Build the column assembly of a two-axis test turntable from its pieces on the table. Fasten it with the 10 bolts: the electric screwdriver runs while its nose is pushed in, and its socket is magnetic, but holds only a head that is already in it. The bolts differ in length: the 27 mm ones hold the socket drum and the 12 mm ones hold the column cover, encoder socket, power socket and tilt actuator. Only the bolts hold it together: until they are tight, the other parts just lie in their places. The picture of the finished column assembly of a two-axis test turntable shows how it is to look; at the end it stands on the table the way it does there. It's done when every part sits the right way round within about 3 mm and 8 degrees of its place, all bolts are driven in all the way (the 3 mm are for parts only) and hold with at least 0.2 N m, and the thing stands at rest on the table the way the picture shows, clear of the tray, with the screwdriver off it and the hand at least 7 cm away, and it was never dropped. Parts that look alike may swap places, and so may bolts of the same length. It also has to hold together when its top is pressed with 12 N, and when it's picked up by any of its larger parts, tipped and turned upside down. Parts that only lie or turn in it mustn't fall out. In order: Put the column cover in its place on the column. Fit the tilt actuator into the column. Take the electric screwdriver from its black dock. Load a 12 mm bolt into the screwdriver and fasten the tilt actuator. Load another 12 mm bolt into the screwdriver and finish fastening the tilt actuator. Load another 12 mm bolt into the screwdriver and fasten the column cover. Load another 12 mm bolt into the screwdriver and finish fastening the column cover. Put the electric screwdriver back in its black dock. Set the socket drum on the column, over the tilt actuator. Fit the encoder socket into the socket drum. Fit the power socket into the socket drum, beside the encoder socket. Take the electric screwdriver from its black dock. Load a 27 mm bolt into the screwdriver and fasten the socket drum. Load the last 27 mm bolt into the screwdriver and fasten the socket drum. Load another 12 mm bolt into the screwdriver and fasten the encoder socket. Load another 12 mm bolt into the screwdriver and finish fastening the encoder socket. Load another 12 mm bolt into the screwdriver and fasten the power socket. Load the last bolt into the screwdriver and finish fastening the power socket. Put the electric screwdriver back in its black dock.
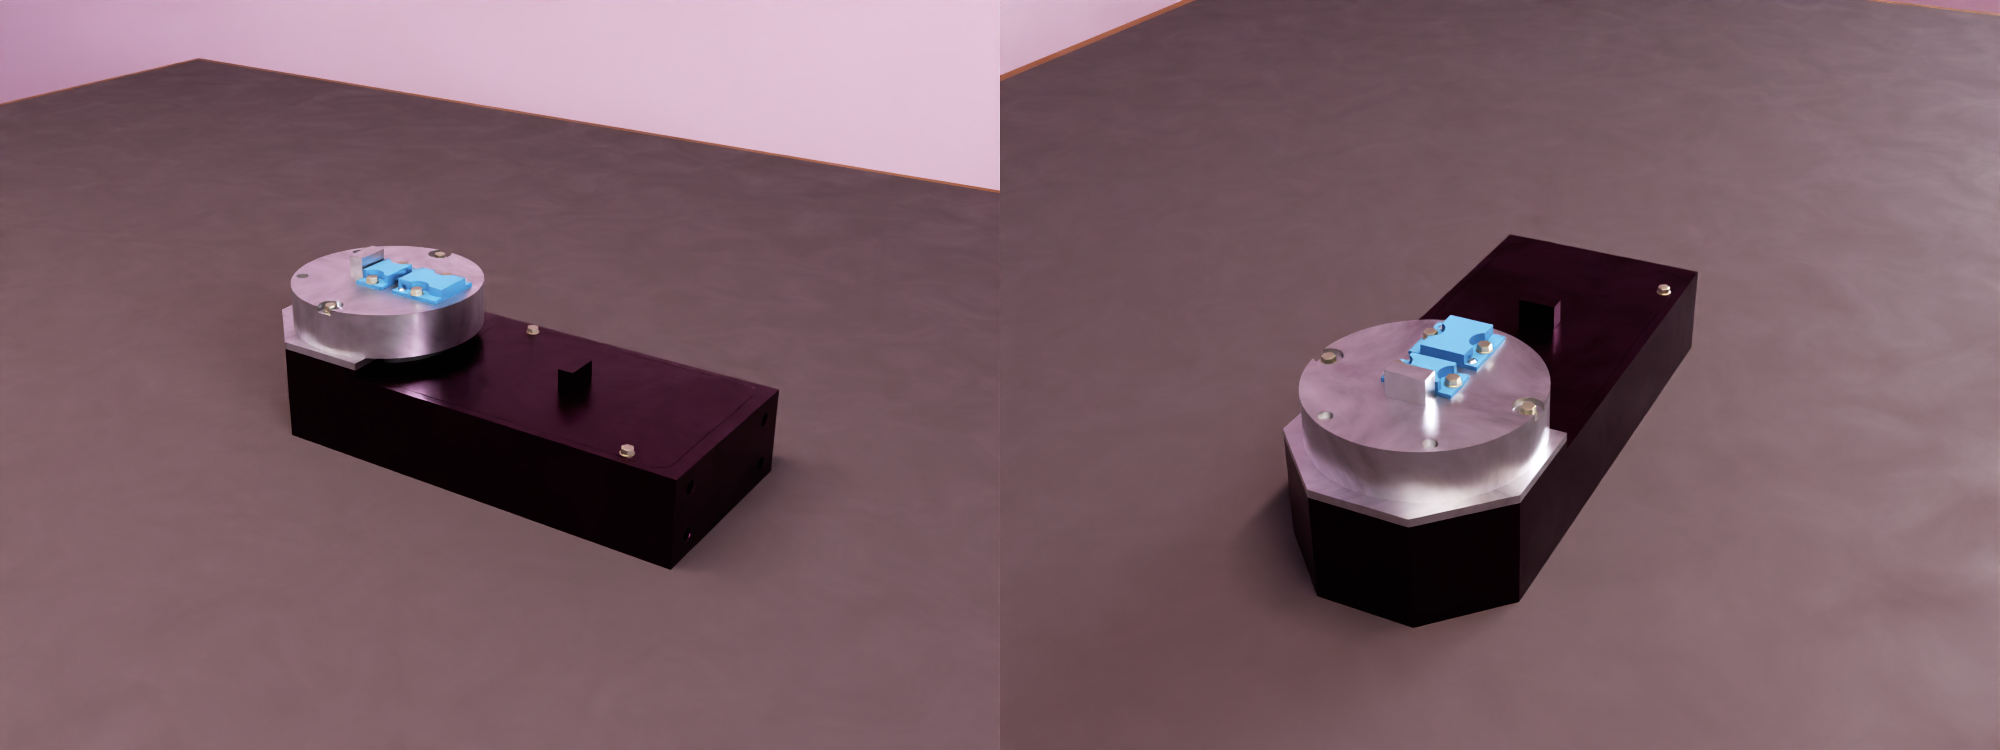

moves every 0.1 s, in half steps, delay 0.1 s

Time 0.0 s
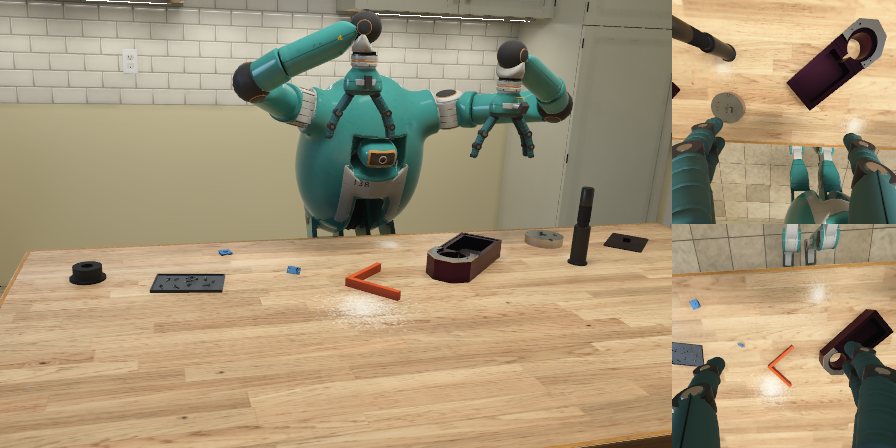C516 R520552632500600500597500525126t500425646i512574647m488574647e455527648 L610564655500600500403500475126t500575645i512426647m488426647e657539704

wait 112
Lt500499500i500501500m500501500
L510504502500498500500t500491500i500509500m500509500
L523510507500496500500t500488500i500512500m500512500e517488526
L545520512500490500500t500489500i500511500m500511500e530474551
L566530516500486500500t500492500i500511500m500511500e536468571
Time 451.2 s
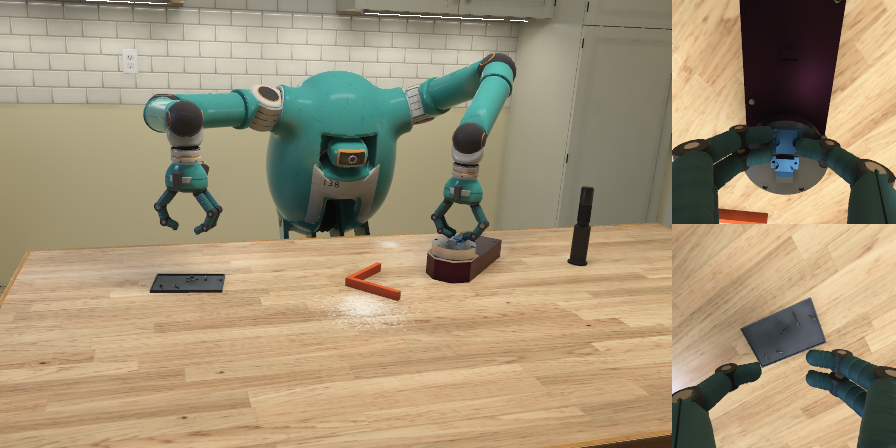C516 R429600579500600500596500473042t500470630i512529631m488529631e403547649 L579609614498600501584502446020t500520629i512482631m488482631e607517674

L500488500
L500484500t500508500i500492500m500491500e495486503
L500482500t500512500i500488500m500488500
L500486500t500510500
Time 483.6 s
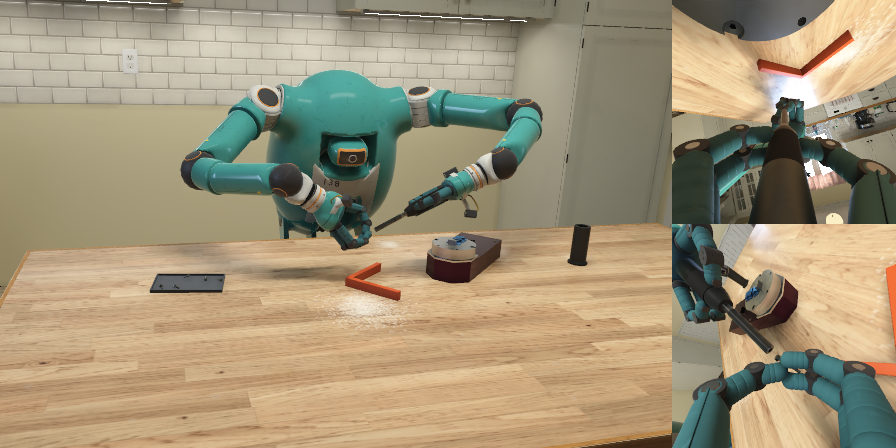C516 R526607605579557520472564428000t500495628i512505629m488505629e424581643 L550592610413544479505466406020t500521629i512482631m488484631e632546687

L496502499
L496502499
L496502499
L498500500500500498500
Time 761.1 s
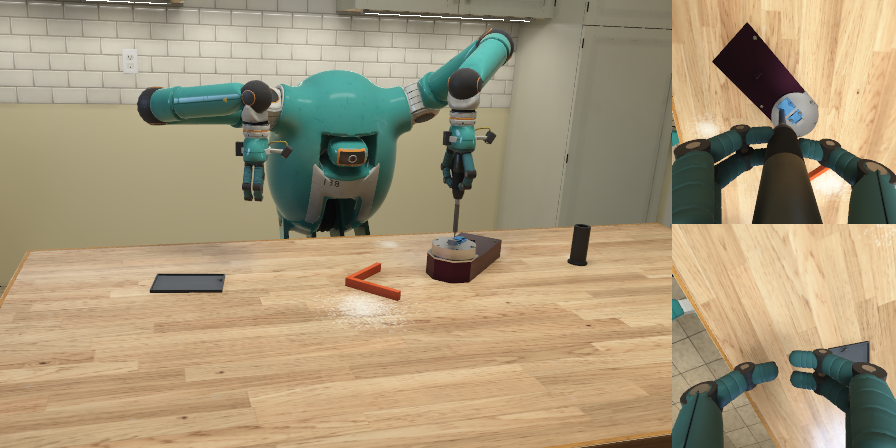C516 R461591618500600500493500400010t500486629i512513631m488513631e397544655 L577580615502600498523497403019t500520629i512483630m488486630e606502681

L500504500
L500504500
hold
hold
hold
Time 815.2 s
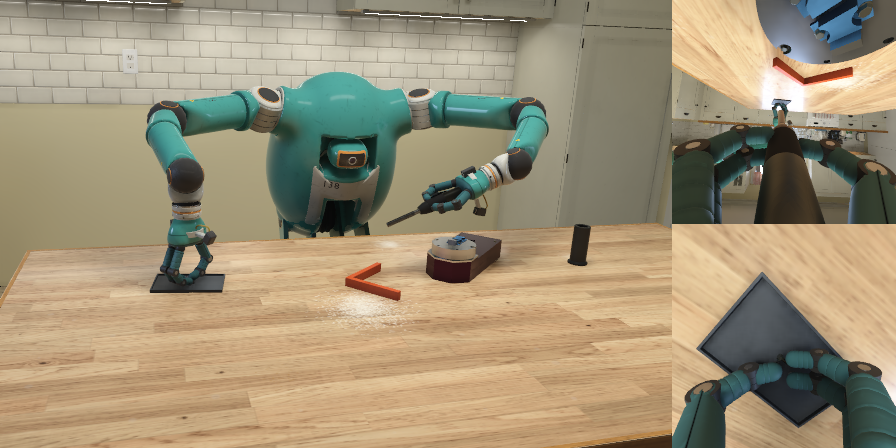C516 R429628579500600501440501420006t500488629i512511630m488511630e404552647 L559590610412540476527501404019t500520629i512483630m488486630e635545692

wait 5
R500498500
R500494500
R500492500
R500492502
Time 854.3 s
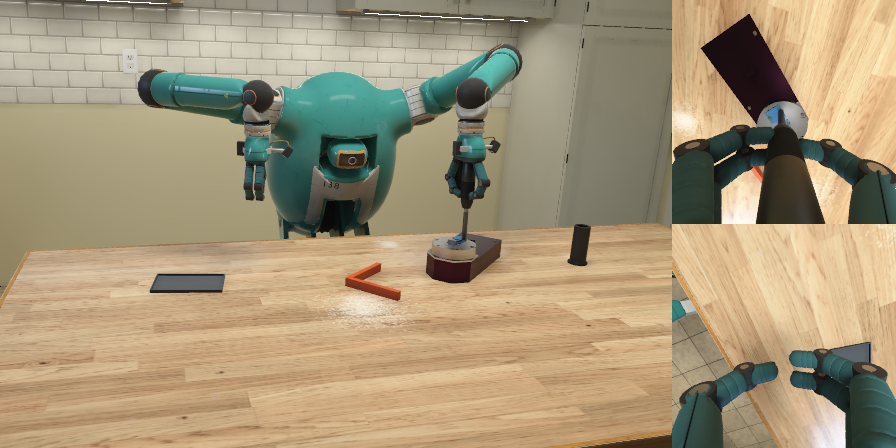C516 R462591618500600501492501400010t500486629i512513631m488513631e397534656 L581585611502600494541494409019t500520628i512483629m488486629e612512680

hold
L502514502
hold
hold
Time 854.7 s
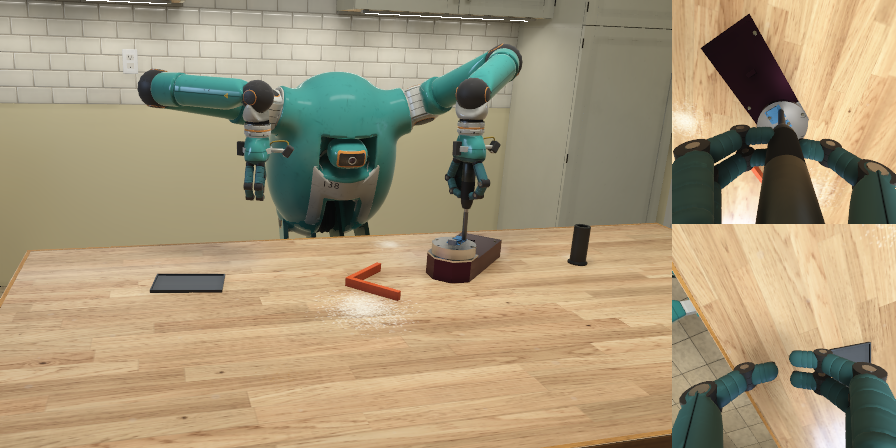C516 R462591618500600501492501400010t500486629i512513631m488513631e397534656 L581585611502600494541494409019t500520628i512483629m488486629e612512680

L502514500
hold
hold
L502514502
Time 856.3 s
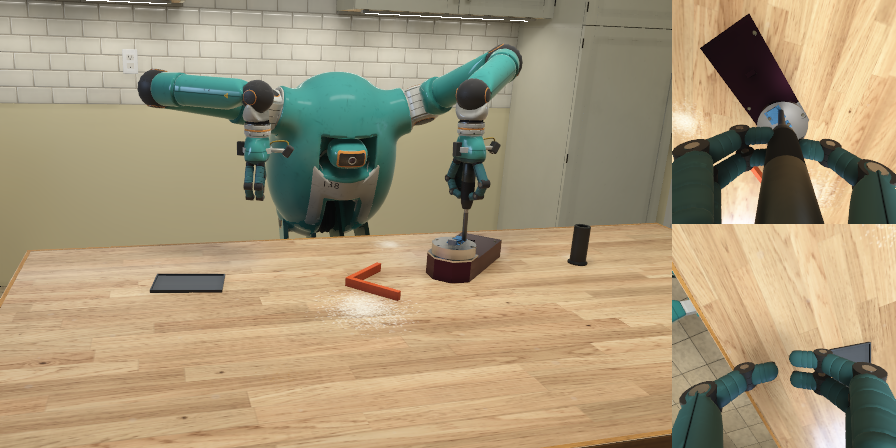C516 R462591618500600501492501400010t500486629i512513631m488513631e397534656 L581585611502600494541494409019t500520628i512482629m488486629e612512680

hold
hold
hold
hold
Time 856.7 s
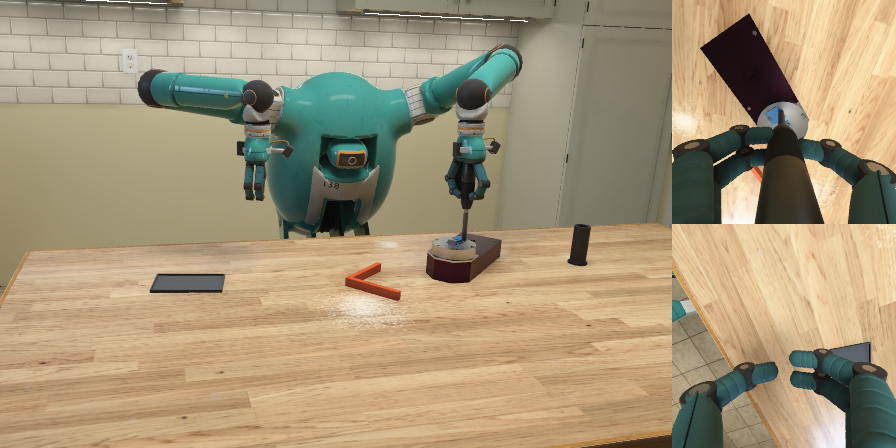C516 R462591618500600501492501400010t500486629i512513631m488513631e397534656 L581585611502600494541494409019t500520628i512482629m488486629e612512680

hold
hold
hold
hold
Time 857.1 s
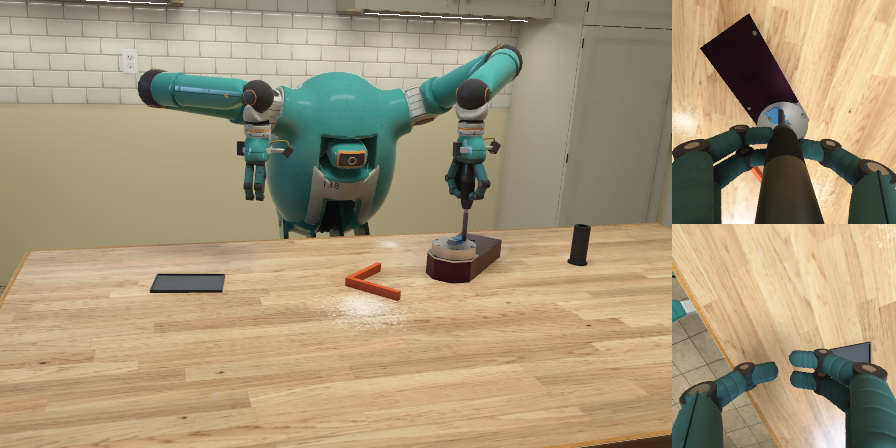C516 R462591618500600501492501400010t500486629i512513631m488513631e397534656 L581585611502600494541494409019t500520628i512482629m488486629e612512680

hold
hold
hold
hold
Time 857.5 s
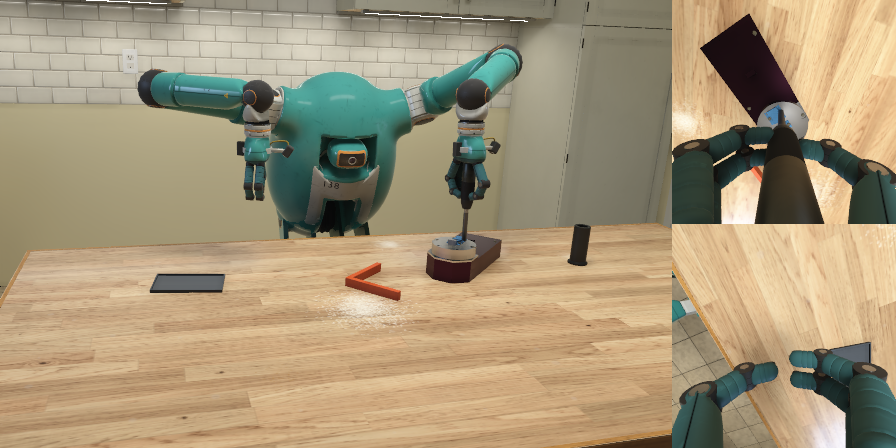C516 R462591618500600501492501400010t500486629i512513631m488513631e397534656 L581585611502600494541494409019t500520628i512482629m488486629e612512680

hold
hold
hold
hold
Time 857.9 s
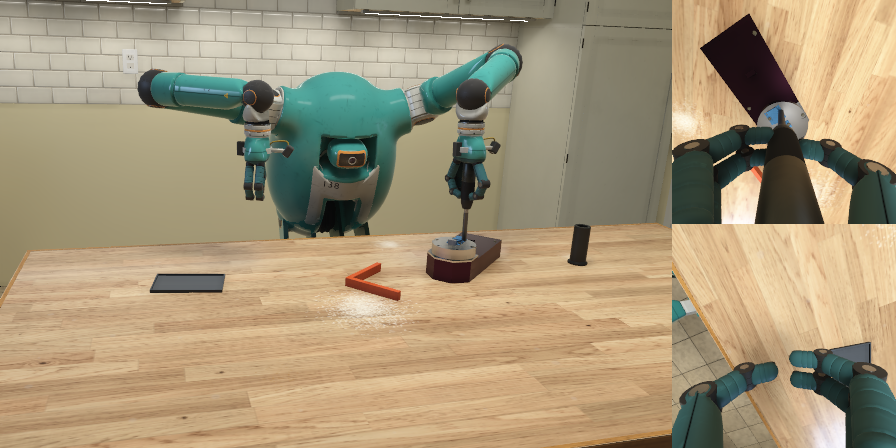C516 R462591618500600501492501400010t500486629i512513631m488513631e397534656 L581585611502600494541494409019t500520628i512482629m488486629e612512680

hold
hold
hold
hold
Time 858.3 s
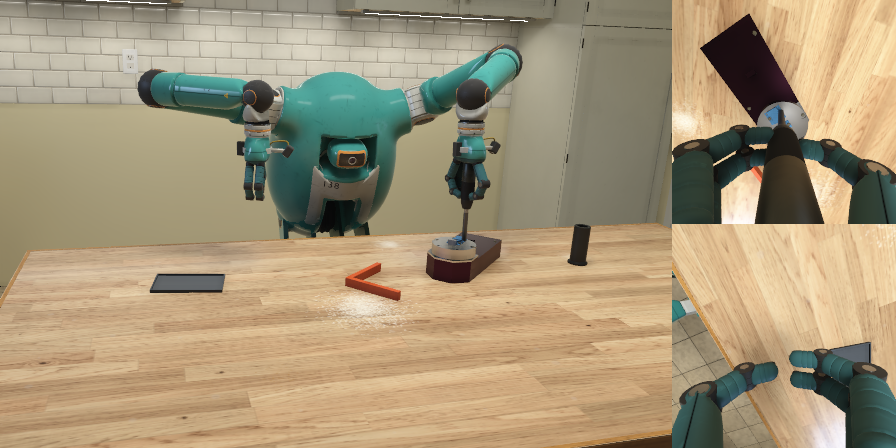C516 R462591618500600501492501400010t500486629i512513631m488513631e397534656 L581585611502600494541494409019t500520628i512482629m488486629e612512680

hold
Lm500508496
hold
hold
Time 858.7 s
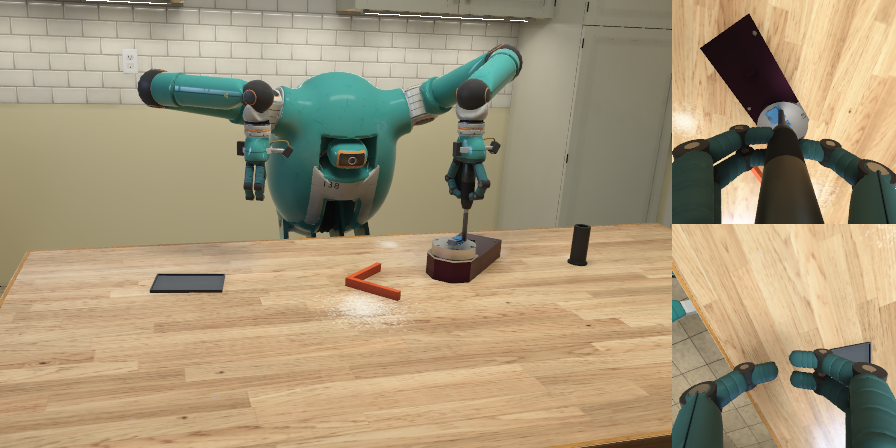C516 R462591618500600501492501400010t500486629i512513631m488513631e397534656 L581585611502600494541494409019t500520628i512482629m488486629e612512680

hold
hold
hold
hold
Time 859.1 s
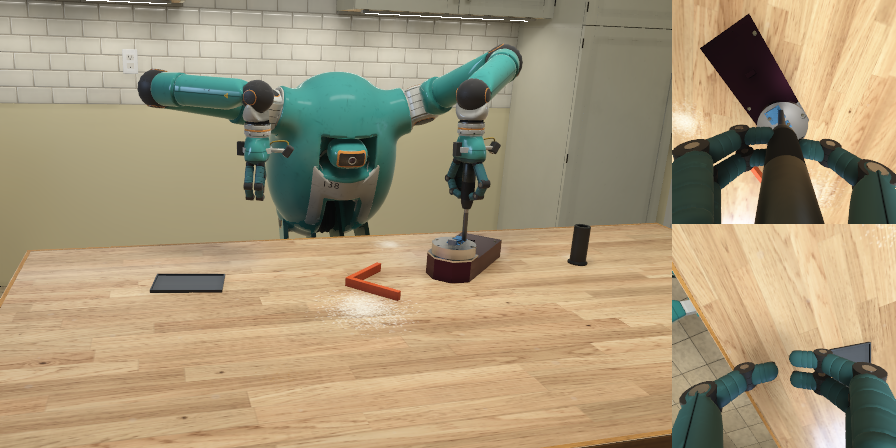C516 R462591618500600501492501400010t500486629i512513631m488513631e397534656 L581585611502600494541494409019t500520628i512482629m488486629e612512680

hold
hold
hold
hold
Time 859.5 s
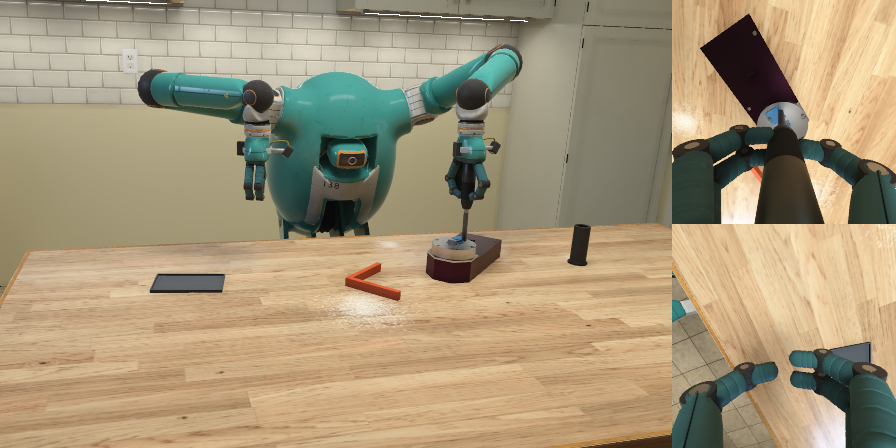C516 R462591618500600501492501400010t500486629i512513631m488513631e397534656 L581585611502600494541494409019t500520628i512482629m488486629e612512680

hold
hold
L500508500
L500502502
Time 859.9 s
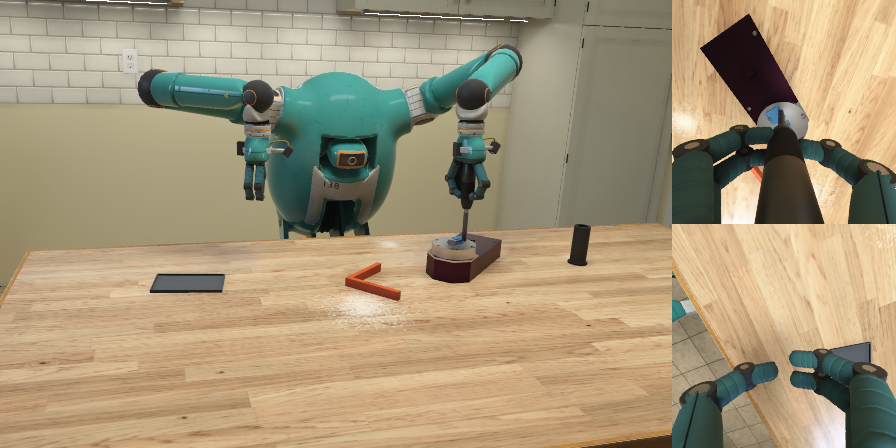C516 R462591618500600501492501400010t500486629i512513631m488513631e397534656 L581585611502600494541494409019t500520628i512482629m488486629e612512680

L502490502
L502478502
L502462500i500513495
L505448503i500513494
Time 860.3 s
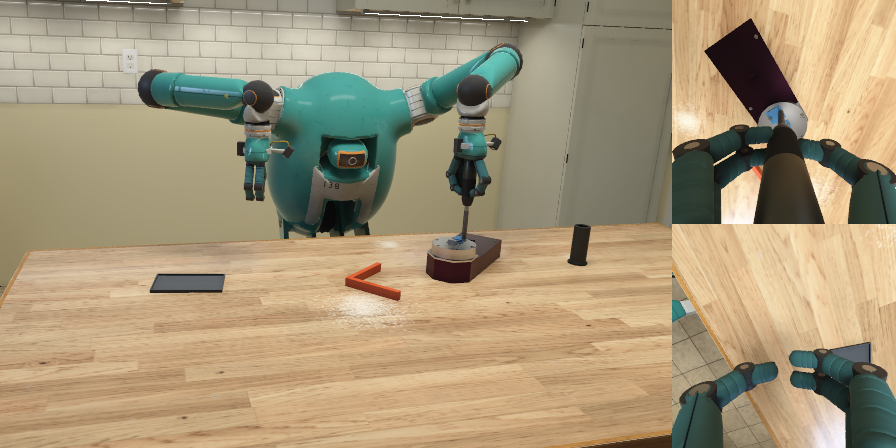C516 R462591618500600501492501400010t500486629i512513631m488513631e397534656 L582582612503600495541494409019t500520629i512482630m488485630e612511681

L525454509t500487493
L548462514502500500500
L573476520
L589488525
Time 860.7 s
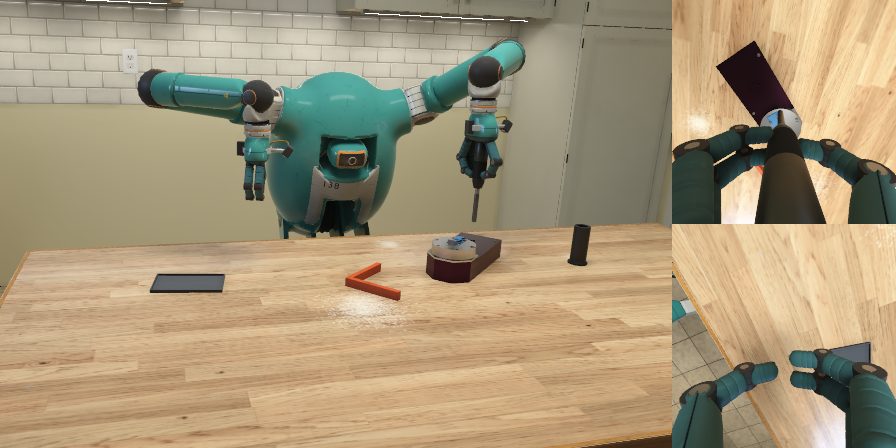C516 R462591618500600501492501400010t500486629i512513631m488513631e397534656 L589573614502600496541495409019t500520628i512482630m488485630e615508685

L596492529e546500545
L600492530
L598492531
L600494532
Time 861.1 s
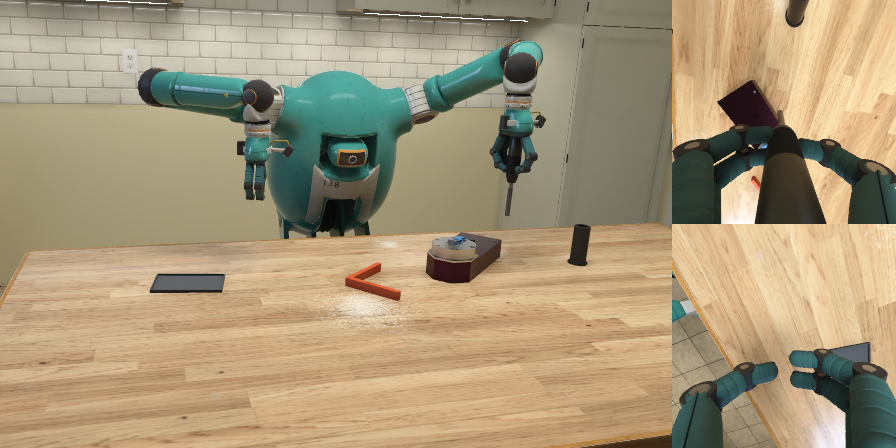C516 R462591618500600501492501400010t500486629i512513631m488513631e397533656 L611571620502600496541495409019t500520629i512482630m488485630e625508694

L598490529
L598492529
L598492529e520508529
L596494529502500500500
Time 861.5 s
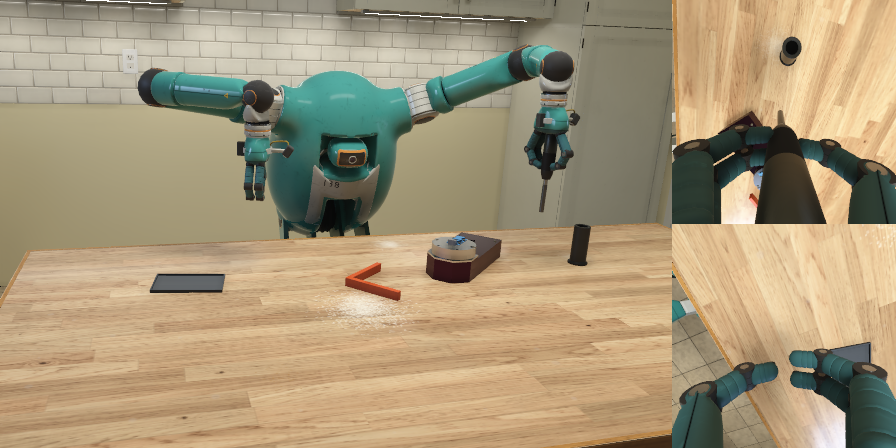C516 R462591618500600501492501400010t500486629i512513631m488513631e397533656 L633569627502600496541495409019t500520629i512482630m488485630e633512703

L594492530
L590492528
L577500525
L555510518
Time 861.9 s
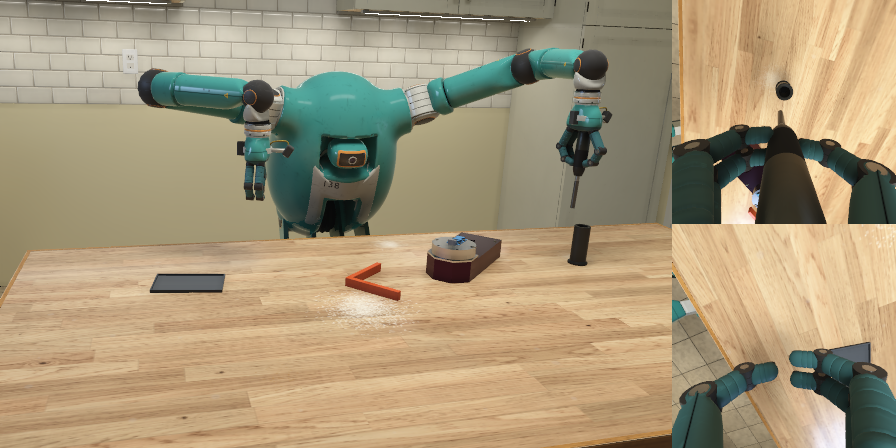C516 R462591618500600501492501400010t500486629i512513631m488513631e397534656 L653568633501600497541496409019t500520629i512482630m488485630e637514708

L533522509
L514532503
L504540501
L500548500e506508501
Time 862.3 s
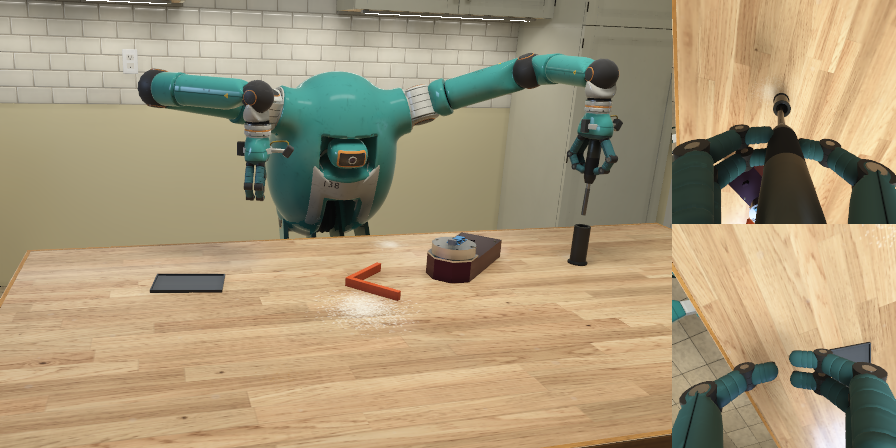C516 R462591618500600501492501400010t500486629i512513631m488513631e397534656 L660574635502600497541496409019t500520629i512482630m488485630e638517709

L498558500
L498566500
L500570500
L500562500i500514493
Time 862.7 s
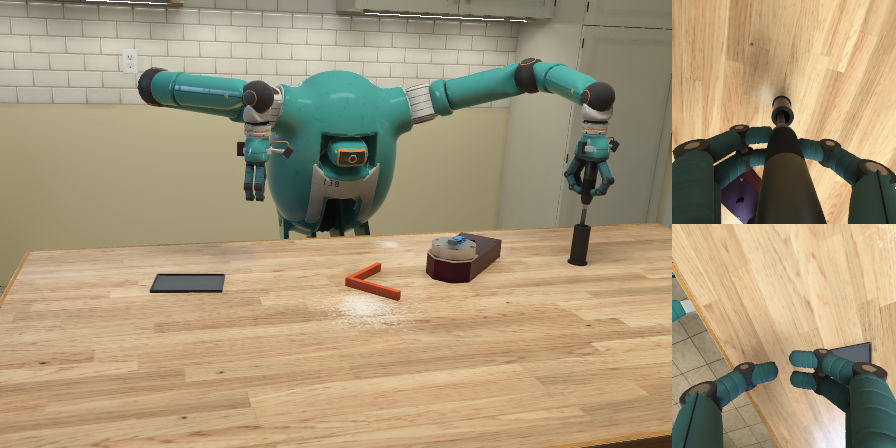C516 R462591618500600501492501400010t500486629i512513631m488513631e397533656 L660588635502600497541496409019t500520629i512482630m488485630e640520709

L500546500
L500530500
L500512500
hold
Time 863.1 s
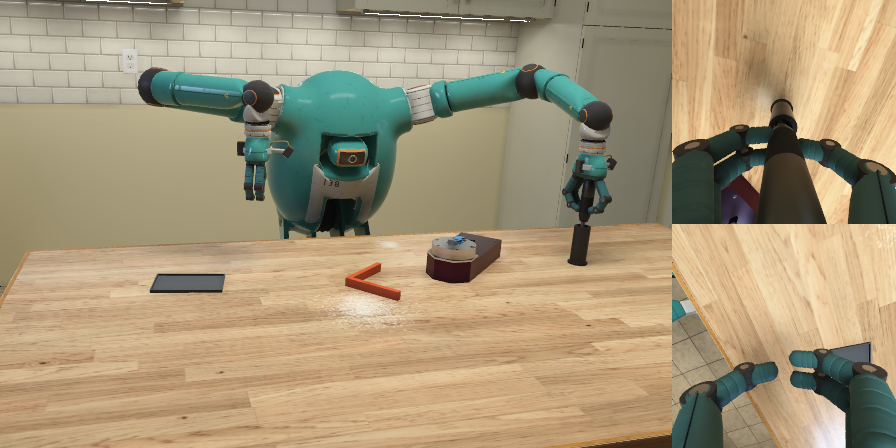C516 R462591618500600501492501400010t500486629i512513631m488513631e397533656 L660597635502600497541496409019t500520629i512482630m488486630e641524708

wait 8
Lt500487494
hold
hold
hold
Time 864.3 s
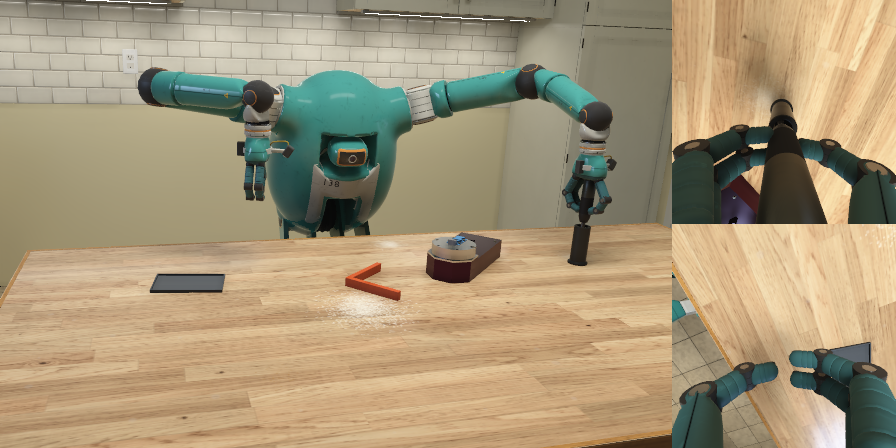C516 R462591618500600501492501400010t500486629i512513631m488513631e397533656 L660597635502600497541496409019t500520629i512482630m488486630e641524708

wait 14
L498500500
L498504500498500498500
L497510497497500497500
L498510498
